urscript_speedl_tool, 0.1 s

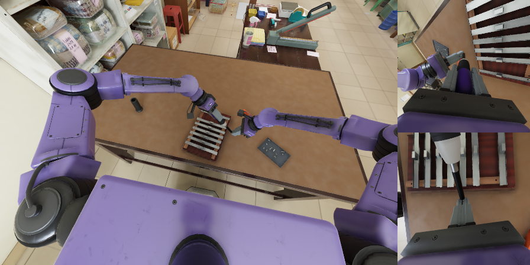R 197 650 352, -47 88 12, 24 0 97, 2. L 91 538 380, 63 77 -15, -49 54 68, 31. Base. Camera 706, 0 88 48, 100 0 0

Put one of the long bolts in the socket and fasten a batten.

speedl(in_tool([0.001, 0.002, 0.005, 0.00, -0.02, 0.00]), a=5) # right
rq_move(210) # right
speedl(in_tool([0.000, 0.000, 0.000, 0.00, 0.00, 0.00]), a=5) # left
rq_move(198) # left
set_base([0.000, 0.000, 0.00])
